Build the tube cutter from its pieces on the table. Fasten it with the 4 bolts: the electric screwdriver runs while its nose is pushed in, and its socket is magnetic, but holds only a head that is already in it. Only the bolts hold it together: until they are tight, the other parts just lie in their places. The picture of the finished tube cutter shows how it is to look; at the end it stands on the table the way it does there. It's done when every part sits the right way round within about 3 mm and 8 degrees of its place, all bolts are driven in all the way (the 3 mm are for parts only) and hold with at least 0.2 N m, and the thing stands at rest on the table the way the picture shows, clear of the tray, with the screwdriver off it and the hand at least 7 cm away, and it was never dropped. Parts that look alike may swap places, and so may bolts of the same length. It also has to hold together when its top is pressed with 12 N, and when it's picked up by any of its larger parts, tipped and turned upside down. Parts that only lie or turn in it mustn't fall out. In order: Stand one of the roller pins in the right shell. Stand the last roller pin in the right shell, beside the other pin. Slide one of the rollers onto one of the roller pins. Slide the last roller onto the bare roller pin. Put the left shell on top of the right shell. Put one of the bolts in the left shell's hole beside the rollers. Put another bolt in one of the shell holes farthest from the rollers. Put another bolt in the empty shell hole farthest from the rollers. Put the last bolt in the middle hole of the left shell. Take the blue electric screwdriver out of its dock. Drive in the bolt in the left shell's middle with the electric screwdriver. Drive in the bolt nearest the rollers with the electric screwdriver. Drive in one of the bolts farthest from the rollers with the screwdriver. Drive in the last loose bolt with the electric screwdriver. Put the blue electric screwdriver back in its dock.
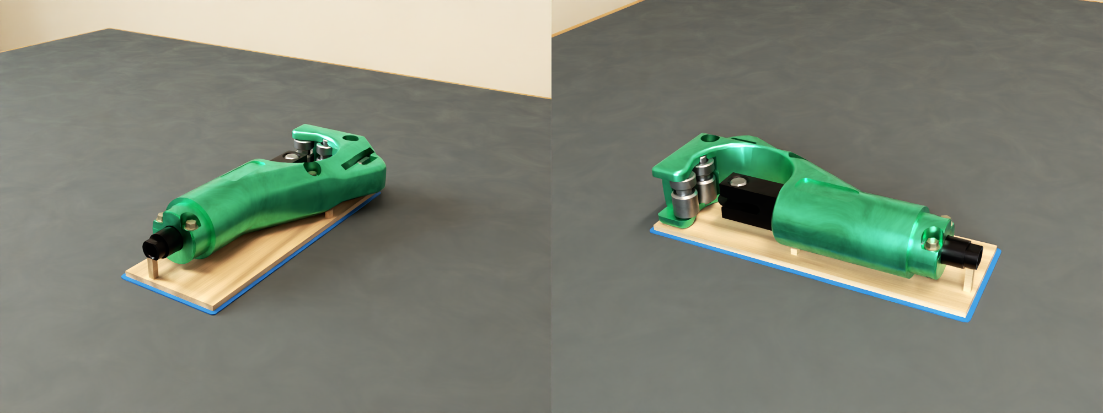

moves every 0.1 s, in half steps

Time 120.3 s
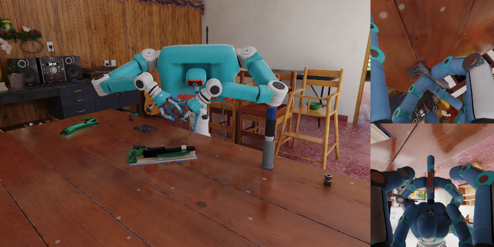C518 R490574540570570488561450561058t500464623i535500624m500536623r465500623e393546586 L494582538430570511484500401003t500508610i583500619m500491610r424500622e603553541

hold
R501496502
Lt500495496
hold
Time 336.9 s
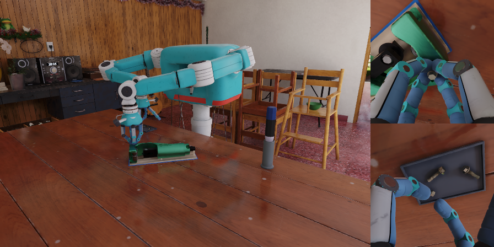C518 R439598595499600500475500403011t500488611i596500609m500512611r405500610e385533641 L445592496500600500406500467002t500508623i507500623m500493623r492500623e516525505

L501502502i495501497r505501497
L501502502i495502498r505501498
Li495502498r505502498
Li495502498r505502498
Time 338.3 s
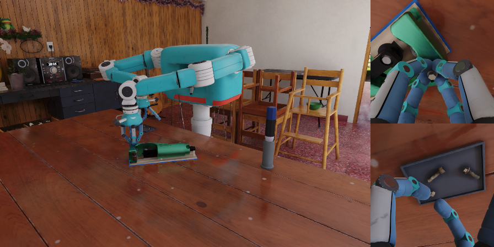C518 R439598595499600500475500403011t500488611i596500609m500512611r405500610e385533641 L445592496500600501406500467002t500508623i507500623m500493623r492500623e516525505

L500502500i495502497r505502497
L502504501i495502497r505502497
L502504501i495502498r505502498
Li495502498r505502498
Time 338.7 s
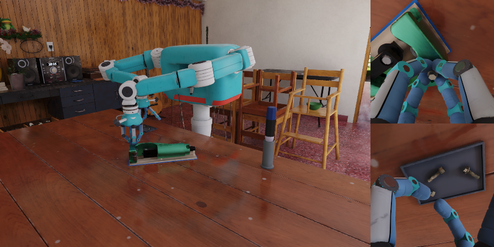C518 R439598595499600500475499403011t500488611i596500609m500512611r405500610e385533641 L445592496499600501406500467001t500508623i507500623m500493623r492500623e516525505

Li495502498r505502498
Li495502497r505502497
Li495502497r505502497
Li495502497r505502497
Li495502498r505502498
Li495502498r505502498
Li495502498r505502498
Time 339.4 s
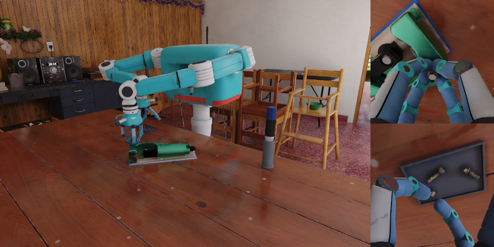C518 R439598595499600500475500403011t500488611i596500609m500512611r405500610e385533641 L445592496499600501406500467001t500508623i507500623m500493623r492500623e516525505

Li495502497r505502497
Li495502497r506502497
Li495502497r505502497
Li495502498r505502497
Li495502498m500502499r505502497
Li495502498r505502498
Li495502498r505502498
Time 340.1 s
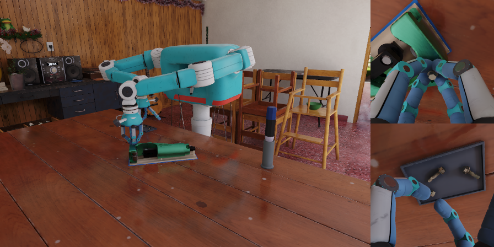C518 R439598595499600500475500403011t500488611i596500609m500512611r405500610e385533641 L445592496499600501406500467001t500508623i507500623m500493623r492500622e516525505

Li495502498r505502498
Li495502497r506502497
Lt500496498i496502498r506502497
Li496502498r506502497
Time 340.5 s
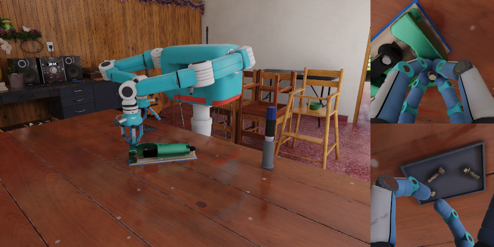C518 R439598595499600500475500403011t500488611i596500609m500512611r405500610e385533641 L445592496499600501406500467001t500508623i507500623m500493623r492500623e516525505

Li495502498r506502497
Li495502498r506502497
Li496502498r506502497
Li496502498r506502497
Li496502498r506502497
Li496502498r506502497
Li496502498r506502497
Li496502498r506501497
Li496502498r506501497
Li496502498r506501497
Li496502498r506501497
Li496502498r506501497
Li496502498r506501497
Li496502498r506501497
Lt500498499i497501499r504501498
Lt500499500i499500500m500501500r501500500
L500502500t500501500i501500500m500499500r499500500
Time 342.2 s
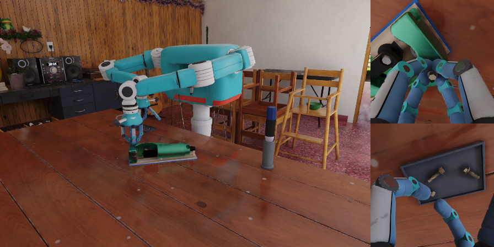C518 R439598595499600500475500403011t500488611i596500609m500512611r405500610e385533641 L445592496499600501406500467001t500508623i507500623m500493623r492500623e516525505

Lt500503500i503500500m500497500r498500500
Lt500503500i503500500m500497500r497500500
L501502502499502498500r498500500
Li503500501m500497501
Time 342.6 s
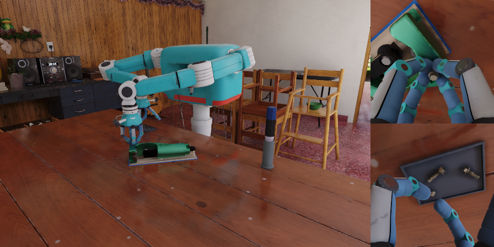C518 R439598595499600500475500403011t500488611i596500609m500512611r405500610e385533641 L445592495500600500405500468004t500509622i508500622m500491622r489500623e516525506

Lt500503501
Lt500505501i505500501m500495501r498500500
L502498501t500506501i506500501m500494501
L501496502i506500501
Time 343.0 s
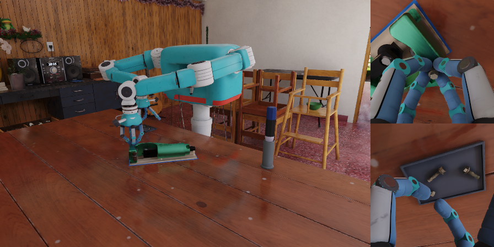C518 R439598595499600500475500403011t500488611i596500609m500512611r405500610e385533641 L445592496500600500405500468010t500512622i510500622m500489622r488500623e515525506

L500492500t500504501m500496501
L499492502t500500501i503500501m500497501
Lt500500501m500499501
L501494502t500497499i495500498m500505498r505500498
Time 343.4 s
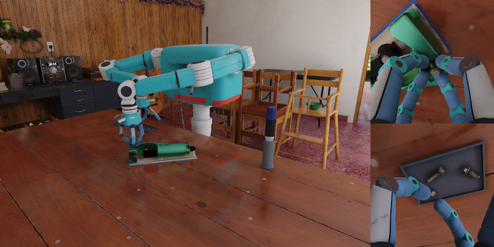C518 R439598595499600500475500403011t500488611i596500609m500512611r405500610e385533641 L445592496500600500405500468017t500515624i515500623m500485623r487500623e515525506

Lt500496498i494500498m500506498
Li495500498r503500498
Lt500501501i502500501m500498501r497500501
hold
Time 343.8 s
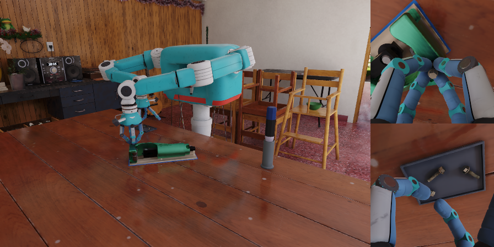C518 R439598595499600500475500403011t500488611i596500609m500512611r405500610e385533641 L445591496500600500405500468009t500512622i510500622m500490622r490500621e515525506

Lt500502501
Lr498500501
hold
hold
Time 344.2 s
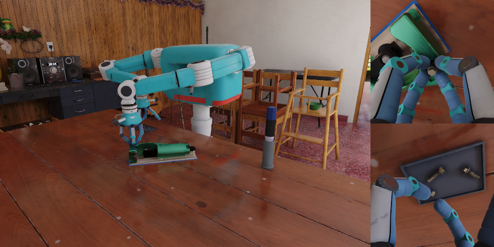C518 R439598595499600500475500403011t500488611i596500609m500512611r405500610e385533641 L445591496500600500405500468014t500514623i513500623m500487623r487500623e515525506

hold
hold
hold
hold
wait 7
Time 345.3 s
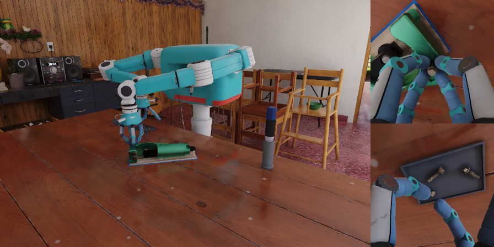C518 R439598595499600500475500403011t500488611i596500609m500512611r405500610e385533641 L445591496500600500405500468014t500514623i513500623m500487623r487500623e515525506

hold
hold
hold
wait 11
L500496500
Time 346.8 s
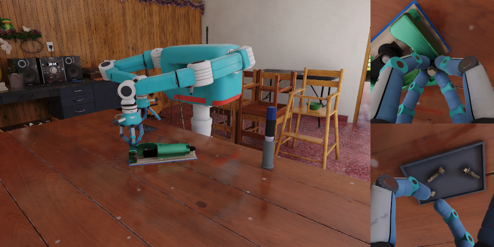C518 R439598595499600500475500403011t500488611i596500609m500512611r405500610e385533641 L445591495500600500405500468014t500514623i513500623m500487623r487500623e515525506

L497496497
L496494495501500502500
L503494497
L511496501
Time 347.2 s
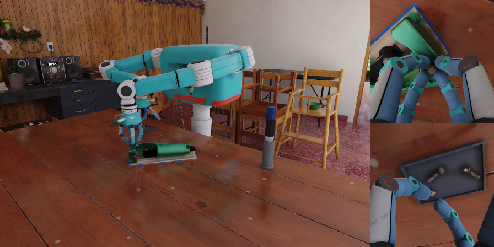C518 R439598595499600500475500403011t500488611i596500609m500512611r405500610e385533641 L445591495500600501405500468014t500514623i513500623m500487623r487500623e515525506

L512496507
L507496510
L499496511
L493496510
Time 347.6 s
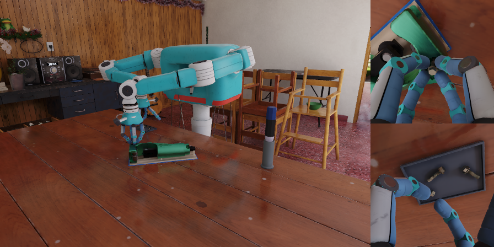C518 R439598595499600500475500403011t500488611i596500609m500512611r405500610e385533641 L445591496500600501405500468014t500514623i513500623m500487623r487500623e517525505

L490496503
L491496496
L496496493
L502496491
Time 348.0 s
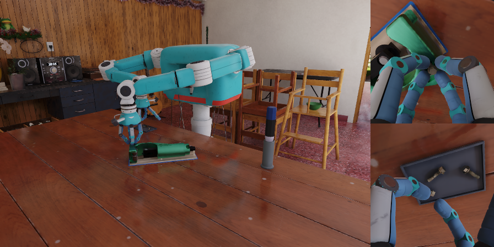C518 R439598595499600500475500403011t500488611i596500609m500512611r405500610e385533641 L444591496500600501405500468014t500514623i513500623m500487623r487500623e514525507

L508496498
L509496504
L506496505
hold
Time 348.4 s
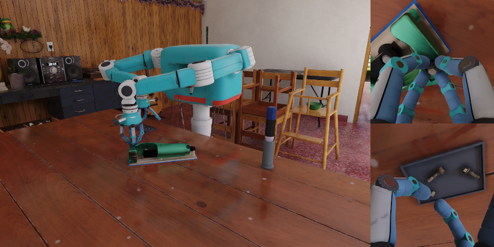C518 R439598595499600500475500403011t500488611i596500609m500512611r405500610e385533641 L445591496499600501405500468014t500514623i513500623m500487623r487500623e516525505

hold
hold
hold
hold
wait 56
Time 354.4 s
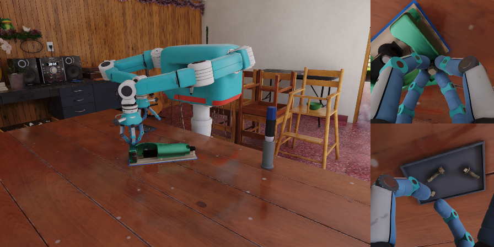C518 R439598595499600500475500403011t500488611i596500609m500512611r405500610e385533641 L445591496500600501405500468014t500514623i513500623m500487623r487500623e516525506

L501494504
L502494506
L504494507
L505494509
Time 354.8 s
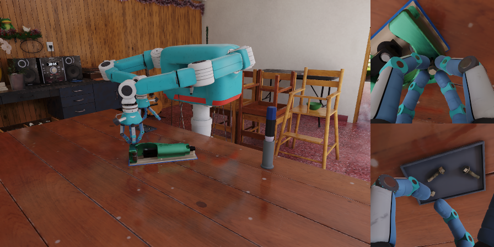C518 R439598595499600500475500403011t500488611i596500609m500512611r405500610e385533641 L445591497500600501405500468014t500514623i513500623m500487623r487500623e516524505

L505496511
L505496511
L505494509
hold
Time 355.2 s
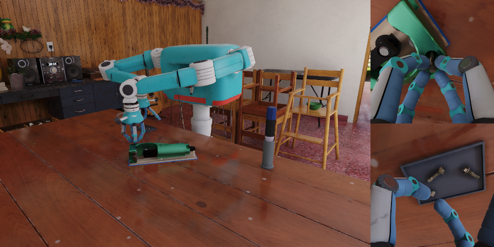C518 R439598595499600500475500403011t500488611i596500609m500512611r405500610e385533641 L446591498500600501405500468014t500514623i513500623m500487623r487500623e517524504

L502496501499500498500
hold
L501496502
hold
hold
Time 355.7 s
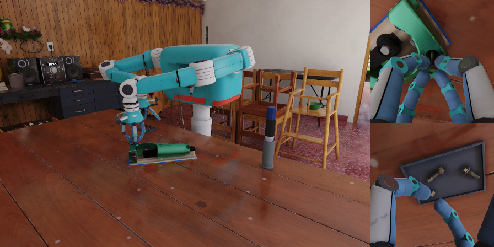C518 R439598595499600500475500403011t500488611i596500609m500512611r405500610e385533641 L446591499500600501405501468014t500514623i513500623m500487623r487500623e517524504

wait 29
L500496500
L499498496
L496498495
L496496493
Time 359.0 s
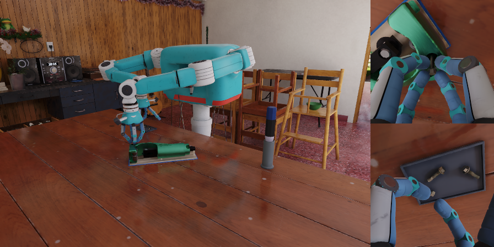C518 R439598595499600500475500403011t500488611i596500609m500512611r405500610e385533641 L446591498500600501405501468014t500514623i513500623m500487623r487500623e516524505

L498496492
L498496492
L496498495
L496498493
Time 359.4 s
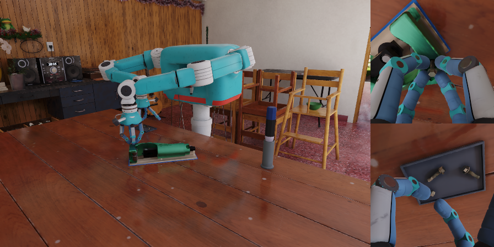C518 R439598595499600500475500403011t500488611i596500609m500512611r405500610e385533641 L445591496500600501405501468014t500514623i513500623m500487623r486500623e515525506

L497496497
L501494502
L504494505
hold
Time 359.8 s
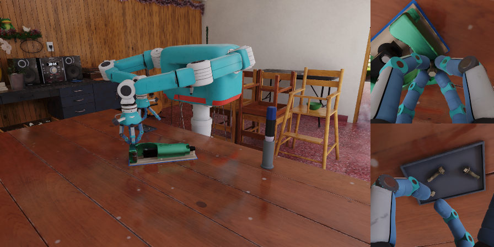C518 R439598595499600500475500403011t500488611i596500609m500512611r405500610e385533641 L445591496500600501405501468014t500514623i513500623m500487623r486500623e515524506

hold
hold
hold
hold
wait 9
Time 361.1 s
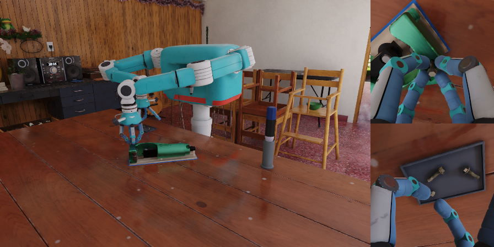C518 R439598595499600500475500403011t500488611i596500609m500512611r405500610e385533641 L445591496500600501405501468014t500514623i513500623m500487623r486500623e515525506

hold
hold
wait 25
L500496500502500501500
L498496499
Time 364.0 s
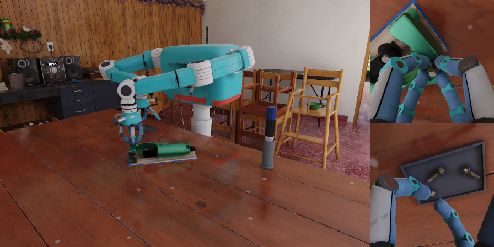C518 R439598595499600500475500403011t500488611i596500609m500512611r405500610e385533641 L445591495500600502405500468014t500514623i513500623m500487623r486500623e515525506

L497496497
L503496497
L512496499
L514496504
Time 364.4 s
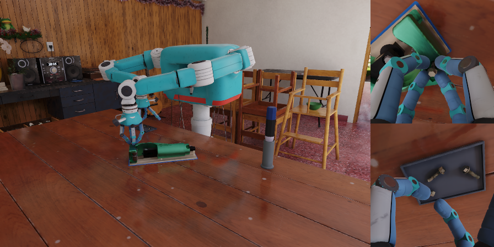C518 R439598595499600500475500403011t500488611i596500609m500512611r405500610e385533641 L446591495500600502405500468014t500514623i513500623m500487623r486500623e516525506

L507496510
R501498502 L500496513
L493496510
L489496505
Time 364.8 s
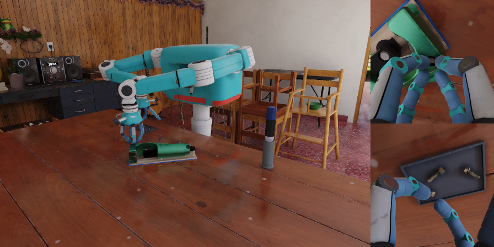C518 R439598595499600500475500403011t500488611i596500609m500512611r405500610e385533641 L445591497500600502405500468014t500514623i513500623m500487623r486500623e516525505

L491496496
L495496491
L501496489
L505496496
